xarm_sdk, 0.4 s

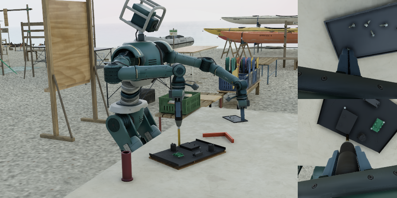R 404 -354 944, 0 1 -100, 26 -97 0, 36. L 568 287 776, 7 3 -100, -31 95 0, 2. Base. Camera 1062 -1982 1379, -44 88 -20, 90 44 -3
right.set_servo_cartesian([403.7, -353.9, 944.4, -179.7, -0.4, 15.0])
right.set_gripper_position(282)
left.set_servo_cartesian([567.6, 287.1, 775.7, 179.8, 4.2, -162.2])
left.set_gripper_position(13)
base.move(0.0, 0.0, 0.0)

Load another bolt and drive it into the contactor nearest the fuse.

right.set_servo_cartesian([403.8, -353.8, 939.0, -179.9, 0.1, 15.0])
right.set_gripper_position(3)
left.set_servo_cartesian([567.5, 287.4, 774.7, 179.8, 4.2, -162.3])
left.set_gripper_position(0)
base.move(0.0, -0.2, 0.0)
